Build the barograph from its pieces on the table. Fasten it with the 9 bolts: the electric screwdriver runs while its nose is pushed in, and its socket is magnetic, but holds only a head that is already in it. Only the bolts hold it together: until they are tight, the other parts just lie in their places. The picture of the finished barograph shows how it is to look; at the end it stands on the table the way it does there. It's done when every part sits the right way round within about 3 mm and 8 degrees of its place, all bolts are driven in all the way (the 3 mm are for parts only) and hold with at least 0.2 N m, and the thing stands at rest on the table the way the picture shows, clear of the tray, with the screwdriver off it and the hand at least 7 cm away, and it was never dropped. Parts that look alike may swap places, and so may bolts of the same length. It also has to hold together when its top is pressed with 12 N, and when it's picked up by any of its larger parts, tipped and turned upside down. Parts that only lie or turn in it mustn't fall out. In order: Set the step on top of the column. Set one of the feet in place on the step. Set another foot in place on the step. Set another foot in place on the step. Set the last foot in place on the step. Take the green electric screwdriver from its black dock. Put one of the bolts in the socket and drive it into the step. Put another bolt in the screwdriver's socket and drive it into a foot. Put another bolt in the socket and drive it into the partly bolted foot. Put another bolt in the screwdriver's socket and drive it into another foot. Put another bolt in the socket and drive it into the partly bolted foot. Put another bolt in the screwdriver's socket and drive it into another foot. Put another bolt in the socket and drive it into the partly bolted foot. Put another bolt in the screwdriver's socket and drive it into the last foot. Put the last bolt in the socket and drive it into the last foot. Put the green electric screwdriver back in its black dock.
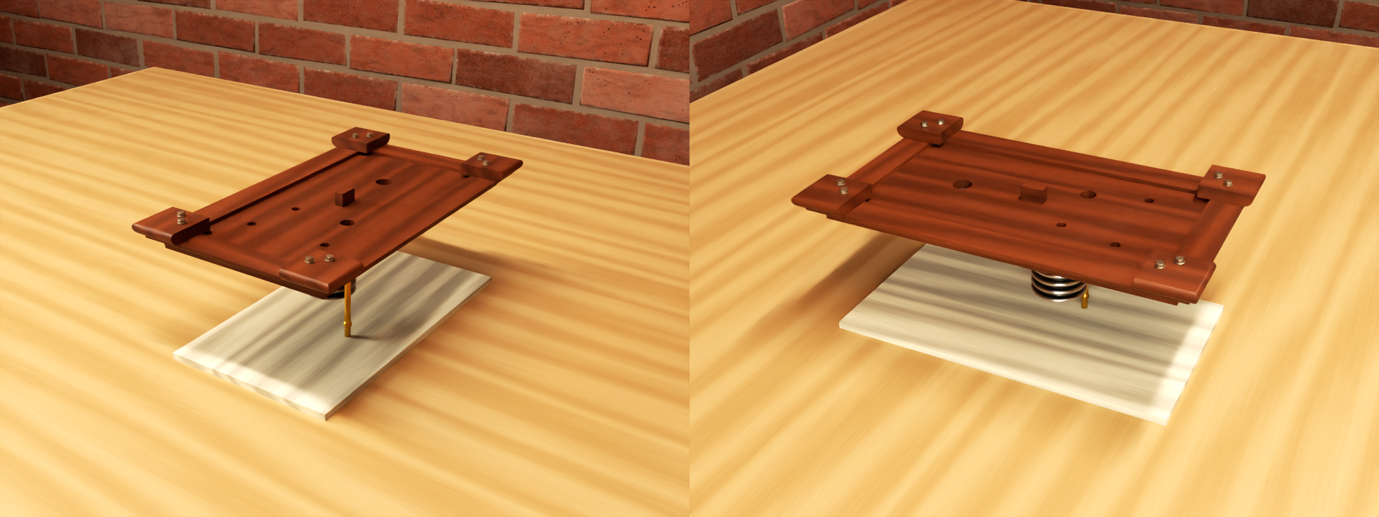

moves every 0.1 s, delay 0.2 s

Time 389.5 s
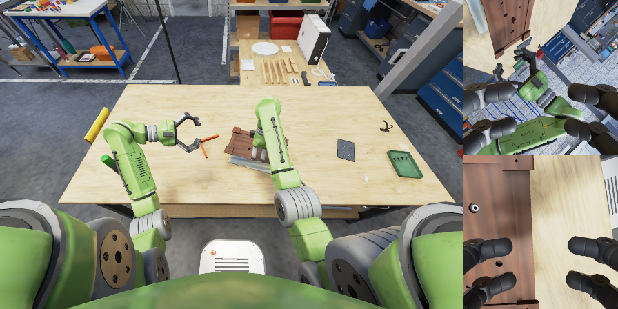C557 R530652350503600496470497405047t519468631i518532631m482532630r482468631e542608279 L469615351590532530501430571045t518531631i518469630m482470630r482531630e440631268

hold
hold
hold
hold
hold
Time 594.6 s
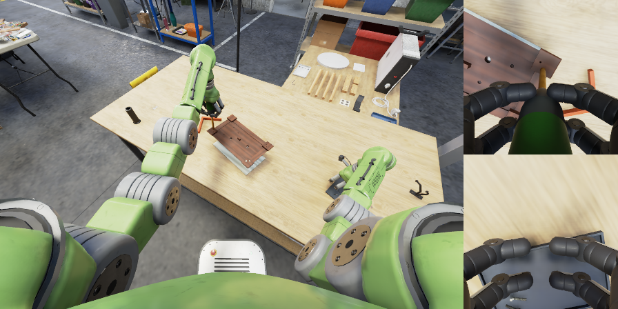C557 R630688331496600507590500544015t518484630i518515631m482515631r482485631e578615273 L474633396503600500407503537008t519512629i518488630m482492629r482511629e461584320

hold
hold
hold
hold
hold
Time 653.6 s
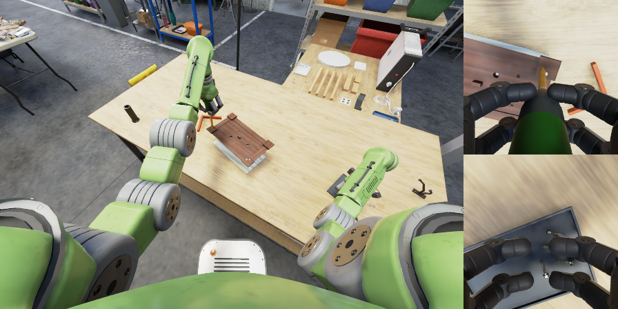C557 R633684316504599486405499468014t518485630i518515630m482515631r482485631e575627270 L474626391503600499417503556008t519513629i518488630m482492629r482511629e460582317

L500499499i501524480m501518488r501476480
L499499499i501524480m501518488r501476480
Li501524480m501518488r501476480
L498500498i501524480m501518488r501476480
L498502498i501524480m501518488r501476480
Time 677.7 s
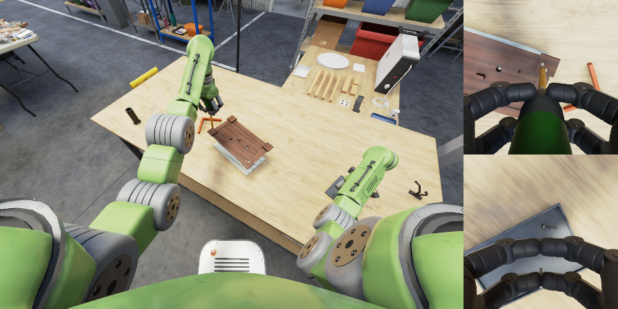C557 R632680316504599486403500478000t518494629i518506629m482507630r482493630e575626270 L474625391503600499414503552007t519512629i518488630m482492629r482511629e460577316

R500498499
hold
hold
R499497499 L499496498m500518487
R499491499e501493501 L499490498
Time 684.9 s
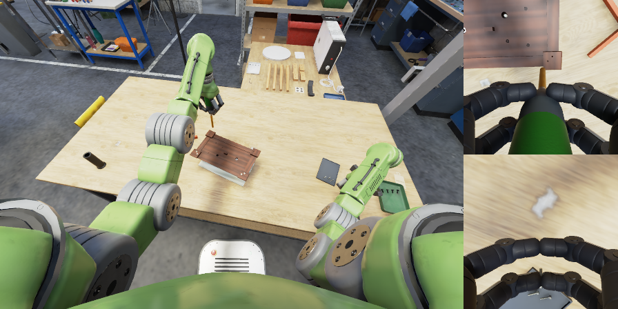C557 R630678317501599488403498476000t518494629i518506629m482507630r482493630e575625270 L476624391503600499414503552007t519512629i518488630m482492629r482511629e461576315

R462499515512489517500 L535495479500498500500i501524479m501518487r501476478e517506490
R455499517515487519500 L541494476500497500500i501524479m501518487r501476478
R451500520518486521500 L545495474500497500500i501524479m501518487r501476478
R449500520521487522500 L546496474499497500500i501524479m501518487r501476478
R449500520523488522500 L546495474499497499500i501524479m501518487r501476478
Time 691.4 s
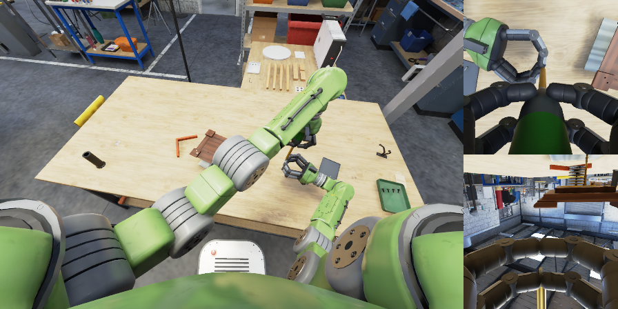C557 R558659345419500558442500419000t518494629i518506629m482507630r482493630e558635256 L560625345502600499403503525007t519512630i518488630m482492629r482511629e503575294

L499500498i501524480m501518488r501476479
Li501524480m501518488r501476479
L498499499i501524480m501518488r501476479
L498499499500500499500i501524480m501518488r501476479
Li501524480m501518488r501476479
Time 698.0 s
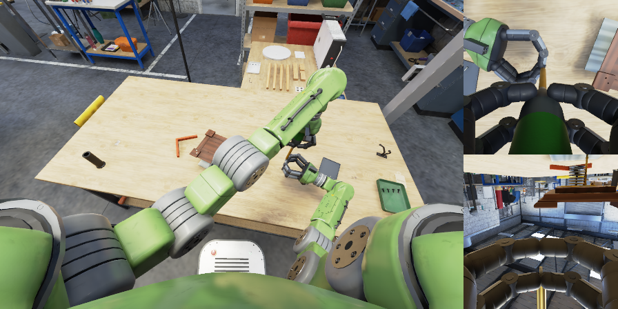C557 R558659345419500558442500419000t518492629i518506629m482507629r482493629e558635256 L560625345503600499403503525008t519513630i518489630m482492629r482511629e503576294

Ri500506501r500493502 Lm501518488
Rr500497501 Lt500487489m501518488
Lm501518488
R499499498
R500499497 Lm501517488
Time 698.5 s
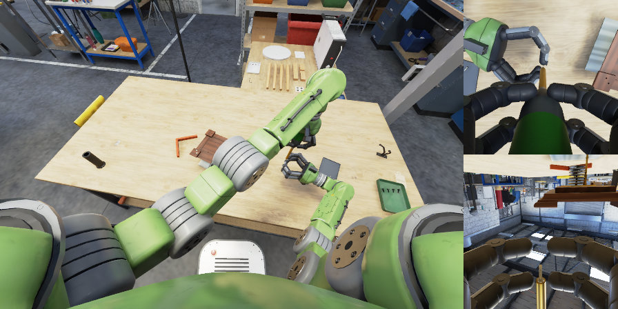C557 R558658345419500558442500419012t518486630i518514630m482515630r482485630e558635256 L560625345503600499403503525007t519512629i518489630m482492629r482511629e503576294

R503499496 Lt498489491i501524480m501517488r501476479
R509499492 L499494499i501524480m501517488r501476479
R515499488499500501500 L499491499m501517488r501476479
R516500488496500502500 L495489500i501523480m501518488r501476479
R513501492491500503500 L490490502i501523480m501518488r501476479
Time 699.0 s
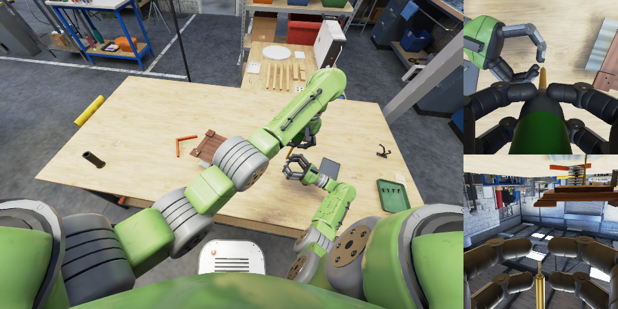C557 R562658342419500558442499419013t518485630i518514630m482515630r482485630e560634255 L560624345503600499403503525007t519512629i518489630m482492629r482511629e503575294

R511502496483501506500 L481494507i501523480m501518488r501476479
R510503499474502508500 L471498513i501523480m501518488r501476479
R511503500468504510500 L462500519m501518488r501476479
R513505500465506512500 L455501523m501518488r501476479
R514506500463508513500 L451502524m501518488r501476479
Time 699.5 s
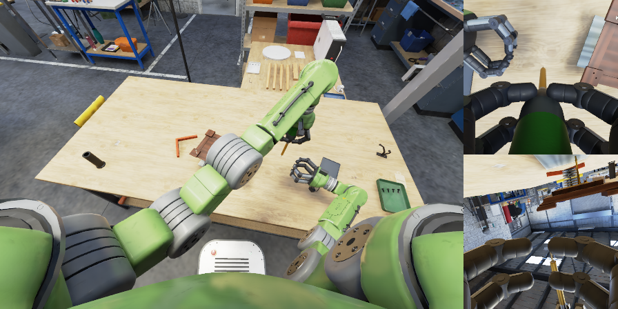C557 R569660341420510559442467426013t518485630i518514630m482515630r482485630e562632256 L550622350503600499403503525007t519512629i518489630m482492629r482511629e496576296

R514505500463510513500 L450502525i501523481m501518488r501476479e477511511
R514504500464511512500 L451501525i501523481m501518488r501476479
R514505500464513512500 L452501524i501523481m501518488r501476479
R515505501464515512500 L451501524501500501500i501523481m501518488r501476479
R514505501465517512500 L450501524i501523481m501518488r501476479
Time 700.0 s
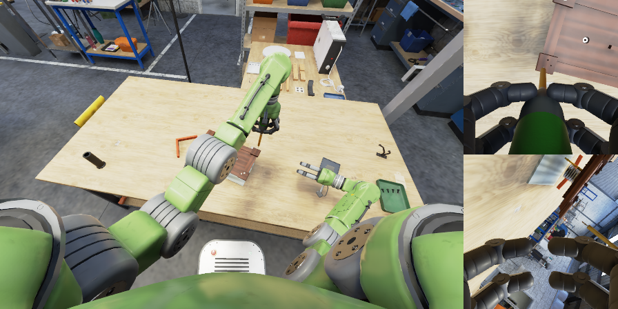C557 R578665341425532558448418478013t518485630i518514630m482515630r482485630e566628258 L525624365504600499403504525007t519512629i518489630m482492629r482511629e483581302

R514505500466518511500 L451501524i501523481m501518488r501476479
R514505500467519511500 L451501524i501523481m501518488r501476479
R514504501468521511500 L451500525i501523481m501518488r501476479
R514505501468523511500 L451500525501500500500i501523481m501518488r501476479
R514505500469525510500 L452500524i501523481m501518488r501476479
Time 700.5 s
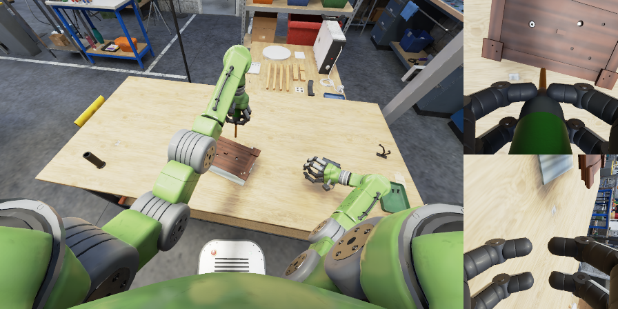C557 R587669342434553554473417549013t518485630i518514630m482515630r482485630e568623260 L498626379503600500403503525007t519512629i518489630m482492629r482511629e470582309

R514504501470526509500 L455500522i501523481m501518488r501476479e480502517
R514505501472527509500 L462500517i501523481m501518488r501476479
R514505500473528508500 L471501512i501523481m501518488r501476479
R514505500474529508500 L483506507i501523481m501518488r501476479
R514506500475531507500 L492512503i501523481m501518488
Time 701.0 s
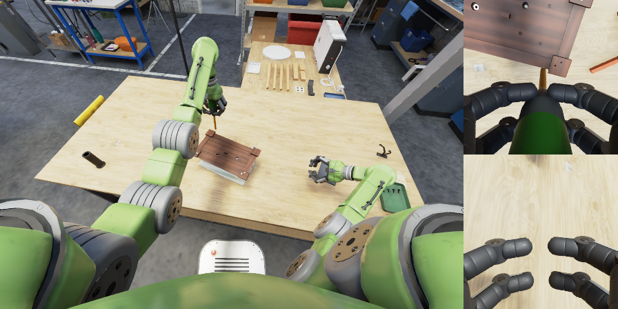C557 R596673342448571547522458588013t518485630i518514630m482515630r482485630e570617263 L475626391503600500403503525007t519513630i518489630m482492629r482511629e461581317

R514506500476532506500 L498511500t500487490i501523481m501518488
R514505501477533505500t500499500i500501500 L499505499m501518488
R514505501478534505500 L500501498i501523481m501518488
R514505501480535504500 Li501523481m501517488
R514505501481535503500 Li501523481m501517488
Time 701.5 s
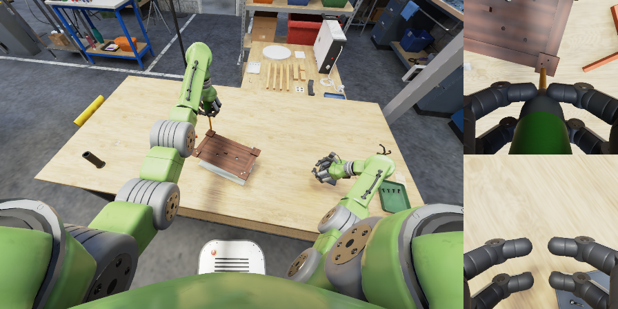C557 R604677343463585537574503567013t518485630i518515630m482515630r482485630e572612267 L472631394503600500403503525007t519512629i518489630m482492629r482511629e459584318

R513506501482536502500 Li501523481m501517488
R514505501484537500500 Li501523481m501517488
R513505501485538500500 Lt499489491i501523481m501517488
R513505500487538499500 Li501523481m501517488
R513506500488538498500e501502509 Li501523481m501518488
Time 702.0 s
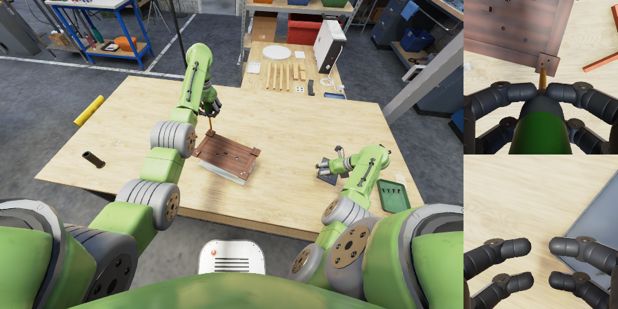C557 R613681343481595525598520500014t518485630i518515630m482515630r482485630e573608272 L472631393503600501403503525007t519511629i518489630m482492629r482511629e460585317

R514506501490539497500 Li501523481m501518488
R514506501491540496500 Li501523481m501518488
R513505501493539495500e501503511 Li501523481m501518488
R512506500494538494500 Li501523481m501518488e500497501
R511505500496535494500e502501511 Li501523481m501518488r501476478
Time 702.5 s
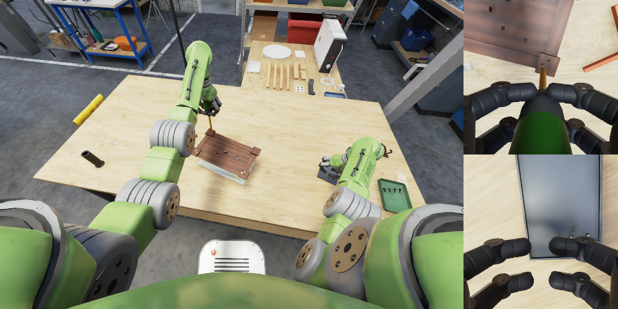C557 R622683344501599511566508425014t518485630i518515630m482515630r482485630e574605277 L472629393503600501403503525007t519512629i518489630m482492629r482511629e460583317

R510504500498529495500r500499500 Li501523481m501518488r501476478
R506506499498520496500 Li501523481m501518488r501476478
R504505500499512497500e501504506 Li501523481m501518488r501476478
R501508498500506498500 Li501523481m501518488r501476478
R500506499 Li501523481m501518488r501476478
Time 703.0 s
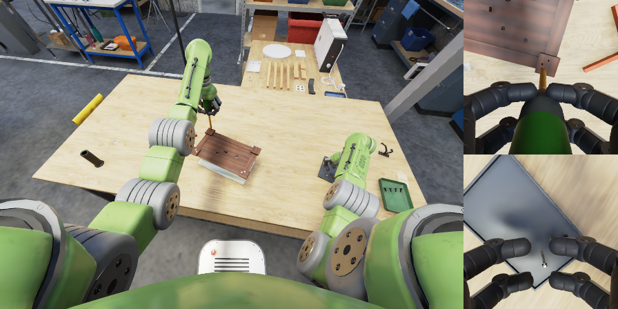C557 R627686344512599503525499403014t518484630i518515630m482515630r482484631e575605281 L472628393503600501403503525007t519512629i518489630m482492629r482511629e460582317

R499503499e500505502 Li501523481m501518488r501476478
Li501523481m501518488r501476478e500496501
Li501523481m501518488r501476478
Li501523481m501518488r501476478
Li501523481m501518488r501476478
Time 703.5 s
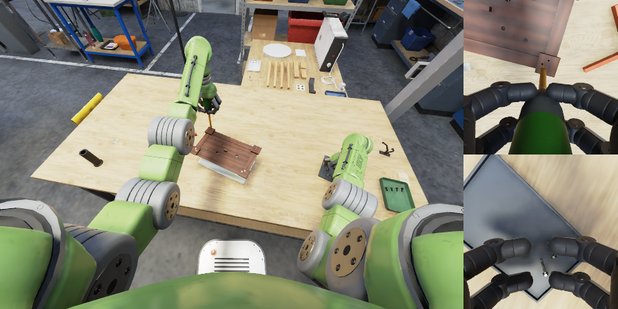C557 R628688344514599503523500403014t518484630i518515630m482515630r482484631e575606281 L472627393503600501403503525007t519512629i518489630m482492629r482511629e460581317

R499499499 Li501523481m501518488r501476478
Li501523481m501518488r501476478
Li501523481m501518488r501476478
Li501523481m501518488r501476478
Li501523481m501518488r501476478
Li501523481m501518488r501476478
Li501523481m501518488r501476478
Li501523481m501518488r501476478
Li501523481m501518488r501476478
Li501523481m501518488r501476478
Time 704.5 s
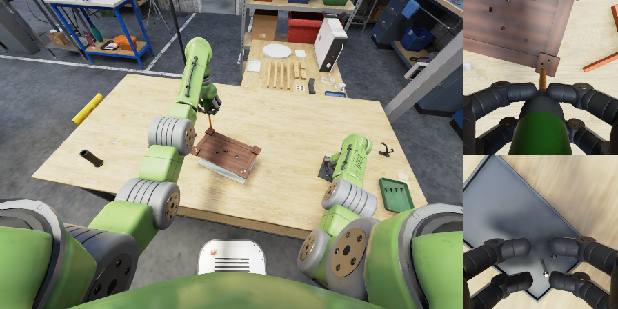C557 R628688344513599503523499403014t518484630i518515630m482515630r482484631e575606281 L472628393503600500403503525007t519512629i518489630m482492629r482511629e460581317

Li501523481m501518488r501476478
Li501523481m501518488r501476478
Li501523481m501518488r501476478
Li501523481m501518488r501476478
Li501523481m501518488r501476478
Li501523481m501518488r501476478
Lt499489492i501523481m501518488r501476478
Li501523481m501518488r501476478
Li501523481m501518488r501476478
Li501523481m501518488r501476478
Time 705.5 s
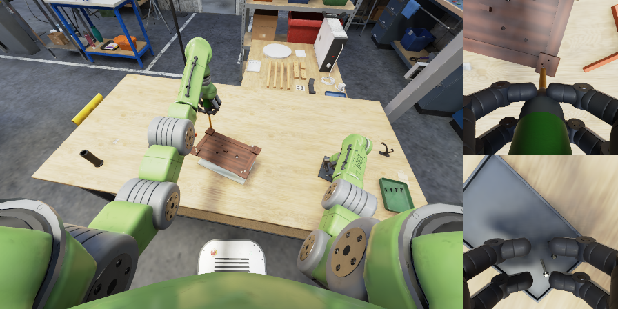C557 R628688344513599503523499403014t518484630i518515630m482515630r482484631e575606281 L472628393503600500403503525007t519512629i518489630m482492629r482511629e460581317

Li501523481m501518488r501476478
Li501523481m501518488r501476478
Li501523481m501518488r501476478
Li501523481m501518488r501476478
Li501523481m501518488r501476478
Li501523481m501518488r501476478
Li501523481m501518488r501476478
Li501523481m501518488
Li501523481m501518488
Li501523481m501518488
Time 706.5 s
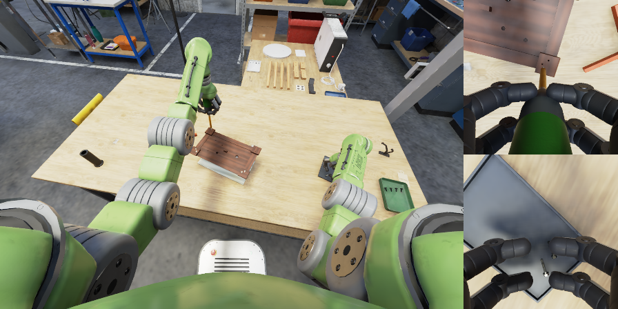C557 R628688344513599503523499403014t518484630i518515630m482515630r482484631e575606281 L472628393503600500403503525007t519512629i518489630m482492629r482511629e460581317

Li501523481m501518488
Li501523481m501518488
Li501523481m501518488
Li501523481m501518488
Li501523481m501518488
Li501523481m501518488
Li501523481m501518488
Li501523481m501518488
Li501523481m501518488
Lm501518487r501476477
Lm501518487r501476477
Li501523481m501518488
Li501523481m501518488
Li501523481m501518488
Li501523481m501518488
Li501523481m501518488
Li501523481m501518488
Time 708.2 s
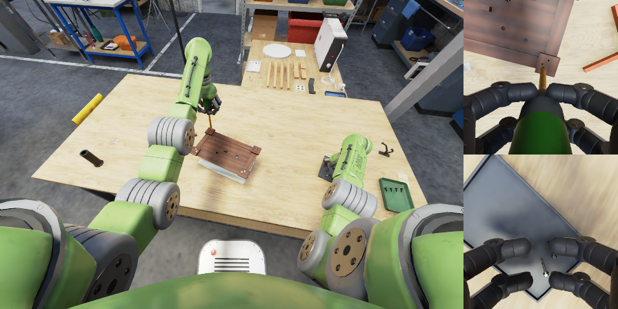C557 R628688344513599503523499403014t518484630i518515630m482515630r482484631e575606281 L472628393503600500403503525007t519512629i518489630m482492629r482511629e460581317

Li501523481m501518488
Li501523481m501518488r501476477
Li501523481m501518488r501476477
Li501523481m501518488r501476477
Li501523481m501518488r501476477
Li501523481m501518488r501476477
Li501523481m501518488r501476477
Li501523481m501518488r501476477
Li501523481m501518488r501476477
Li501523481m501518488r501476477
Li501523481m501518488r501476477
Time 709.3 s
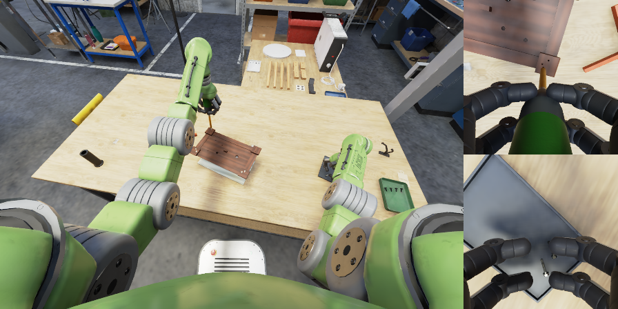C557 R628688344513599503523499403014t518484630i518515630m482515630r482484631e575606281 L472628393503600500403503525007t519512629i518489630m482492629r482511629e460581317

Li501523481m501518488r501476477
Li501523481m501518488r501476477
Li501523481m501518488r501476477
Li501523481m501518488
Li501523481m501518488
Li501523481m501518488
Li501523481m501518488
Li501523481m501518488
Li501523481m501518488
Li501523481m501518488
Li501523481m501518488
Li501523481m501518488
Li501523481m501518488
Li501523481m501518488
Li501523481m501518488
Li501523481m501518488
Li501523481m501518488
Li501523481m501518488
Li501523481m501518488
Li501523481
Li501523481
Li501523481
Li501523481
Li501523481
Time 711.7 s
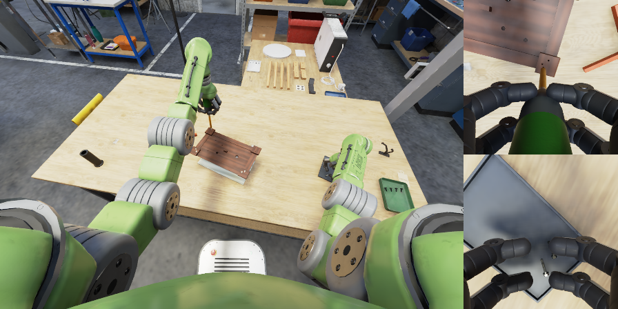C557 R628688344513599503523499403014t518484630i518515630m482515630r482484631e575606281 L472628393503600500403503525007t519512629i518489630m482492629r482511629e460581317

Li501523481
Li501523481
Li501523481
Li501523481
Li501523481
Li501523481
Li501523481
Li501523481
Li501523481m501518487
Li501523481m501518487
Li501523481
Li501523481
L499499497i501523481
L499501496i501523481
L499501495i501523481
L500500496
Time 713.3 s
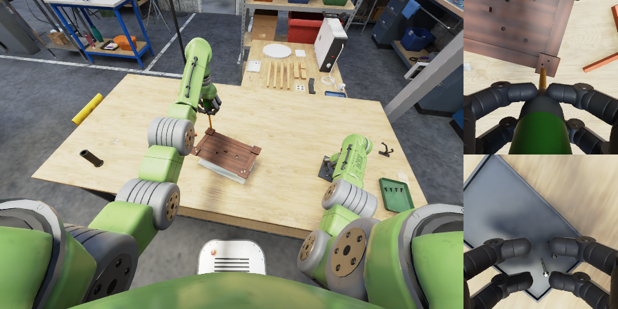C557 R628688344513599503523499403014t518484630i518515630m482515630r482484631e575606281 L472629393503600500403503525007t519512629i518489630m482492629r482511629e459581317

L500500497r501475476
hold
L499500498
L498499499
L498499498
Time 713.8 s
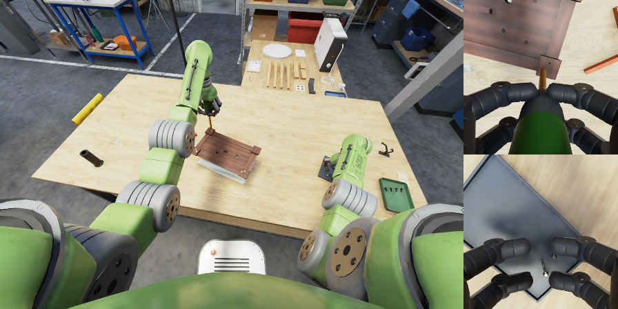C557 R628688344513599503523499403014t518484630i518515630m482515630r482484631e575606281 L472629392503600501403503525007t519512629i518489630m482492629r482511629e460582316

L498498497
hold
L499498497
L500499497
L501499498
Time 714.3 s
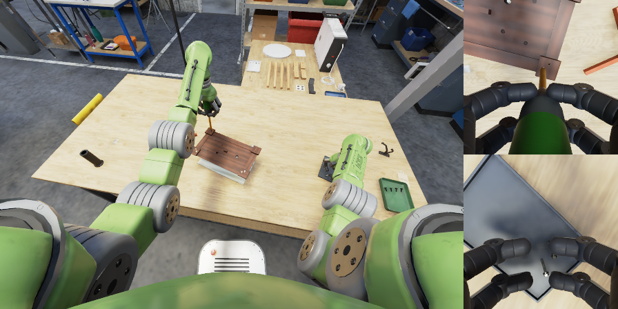C557 R628688344513599503523500403014t518484630i518515630m482515630r482484631e575606281 L472630392503600500403503525007t519512629i518489630m482492629r482511629e459583316

L501498499
L500498500
hold
L498498499
L497499499
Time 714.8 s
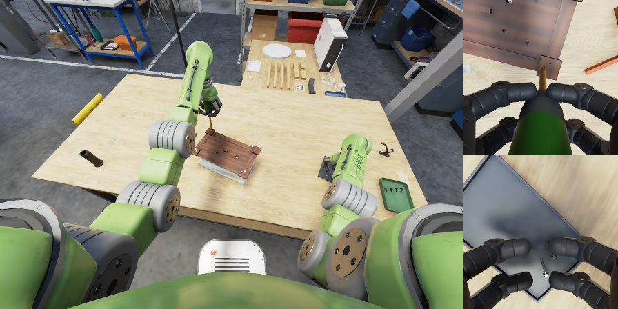C557 R628688344513599503523499403014t518484630i518515630m482515630r482484631e575606281 L472629392503600500403503525007t519512629i518489630m482492629r482511629e460583316

hold
L498499497
L498499497
L498499497
L499499497
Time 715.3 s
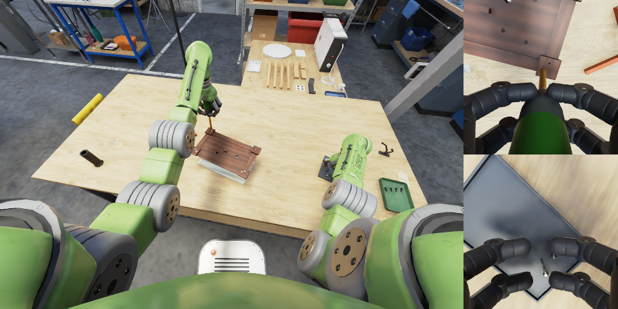C557 R628688344513599503523500403014t518484630i518515630m482515630r482484631e575606281 L472630392503600501403503525007t519512629i518489630m482492629r482511629e459583316

L500499497
L501498498
hold
L499498499
hold
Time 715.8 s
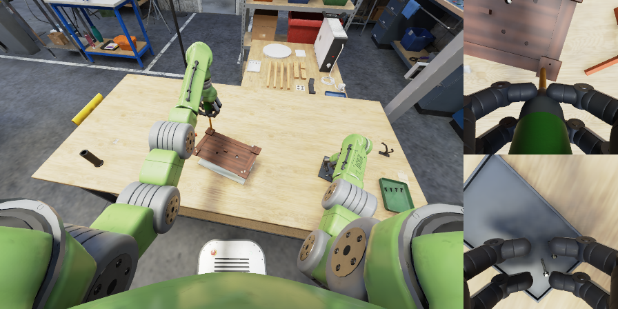C557 R628688344513599503523499403014t518484630i518515630m482515630r482484631e575606281 L472630392503600500403503525007t519512629i518489630m482492629r482511629e460583316

L498499499
L499501498
L499502498
L499502498
hold
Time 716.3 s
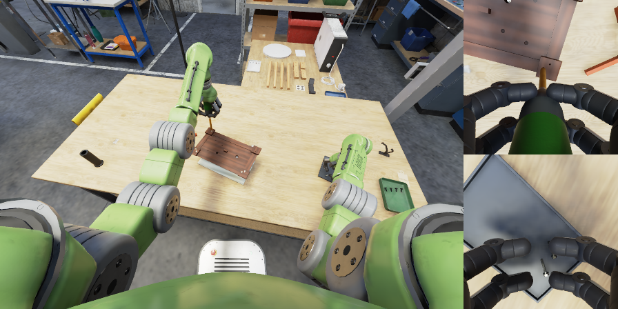C557 R628688344513599503523499403014t518484630i518515630m482515630r482484631e575606281 L472631392503600500403503525007t519512629i518489630m482492629r482511629e460584316

L498499499
hold
L499499498
hold
hold
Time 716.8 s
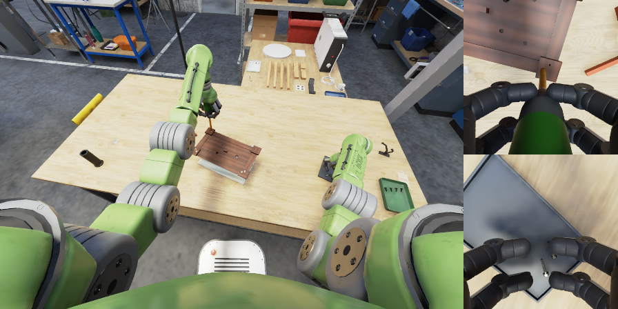C557 R628688344513599503523499403014t518484630i518515630m482515630r482484631e575606281 L472632392503600500403503525007t519512629i518489630m482492629r482511629e459584316

L500498498
hold
L499499499
hold
L499499498
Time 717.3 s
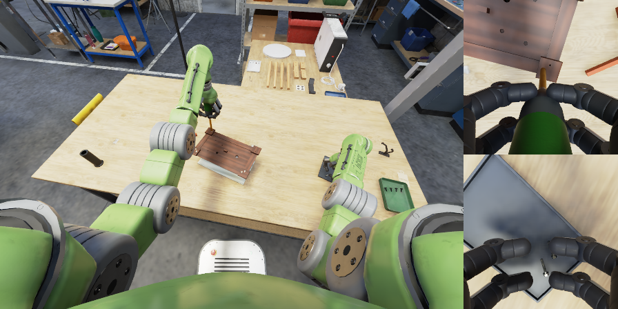C557 R628688344513599503523500403014t518484630i518515630m482515630r482484631e575606281 L472632392503600500403503525007t519512629i518489630m482492629r482511629e460584316

hold
L499499498
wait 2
Lm500518488
hold
L499500498
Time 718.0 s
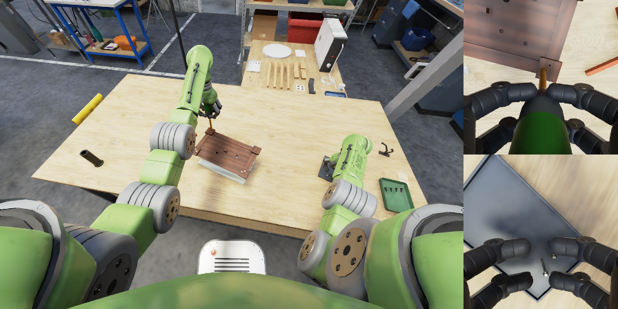C557 R628688344513599503523500403014t518484630i518515630m482515630r482484631e575606282 L472632392503600501403503525007t519512629i518489630m482492629r482511629e460584316

L499502498
L499503498
hold
L499504499
hold
L499504498
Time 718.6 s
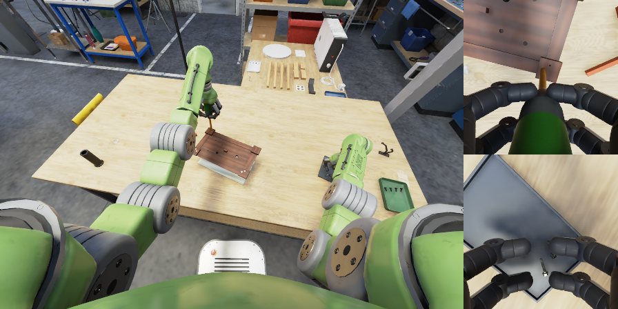C557 R628688344513599503523500403014t518484630i518515630m482515630r482484631e575606282 L472633393503600501403503525007t519512629i518489630m482492629r482511629e460585317

hold
hold
R499499499 L499504498
hold
hold
